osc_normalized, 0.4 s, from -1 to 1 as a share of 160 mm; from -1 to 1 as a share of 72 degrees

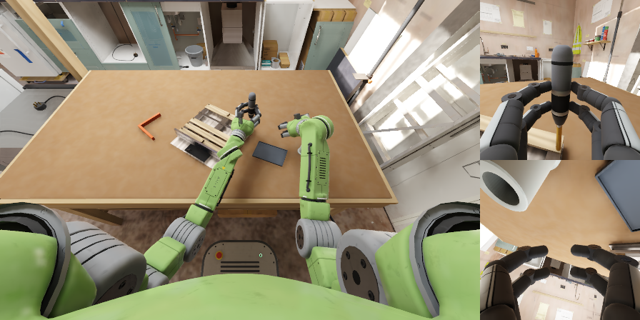R 631 -233 870, 74 0 -67, -26 92 -29, 30, tips 18 -23 131, 18 23 131, -18 23 131, -18 -23 131. L 678 -49 919, 94 -34 3, -34 -94 2, 24, tips 18 21 146, 18 -18 145, -18 -19 145, -18 21 146. Base. Head 0 58. Camera 100 -1 1419, 53 0 -85, 0 -100 0

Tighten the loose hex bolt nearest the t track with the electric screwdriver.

[0.000, 0.000, 0.000, 0.000, 0.000, 0.000, 0.52, 0.000, 0.000, 0.000, 0.000, 0.000, 0.000, 0.000, 0.000, 0.000, 0.000, 0.000, 0.000, 0.001, 0.001, -0.002, 0.000, 0.000, 0.000, 0.87, 0.001, -0.008, -0.010, 0.006, -0.031, 0.039, 0.006, -0.030, 0.040, 0.006, -0.014, -0.018, 0.000, 0.000, 0.000, 0.000, 0.000]
